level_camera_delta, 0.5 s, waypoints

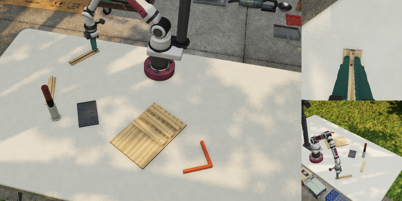R -319 1224 1388, 0 100 0, 65 0 -76, 9. Camera 1241, 1 77 63, 100 -1 0

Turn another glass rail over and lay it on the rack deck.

R504471507510496495491
